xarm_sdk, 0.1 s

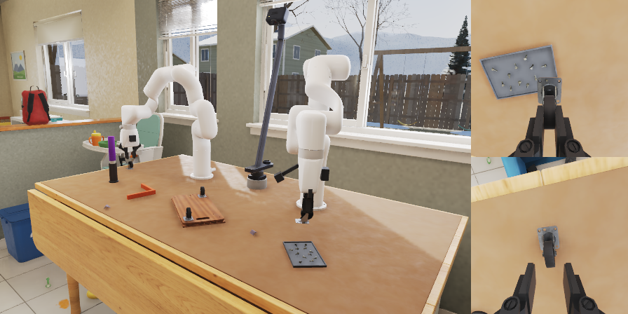R 231 -745 89, 0 0 -100, -98 20 0, 32. L 404 484 141, 0 0 -100, -85 -53 0, 11. Camera 1305 929 500, -76 -62 -21, -64 77 2
right.set_servo_cartesian([231.4, -745.1, 89.3, -179.9, 0.0, -101.8])
right.set_gripper_position(306)
left.set_servo_cartesian([404.2, 483.8, 141.1, -179.8, 0.2, -57.9])
left.set_gripper_position(110)

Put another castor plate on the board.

left.set_servo_cartesian([409.7, 429.8, 140.3, -180.0, 0.1, -67.7])
left.set_gripper_position(0)
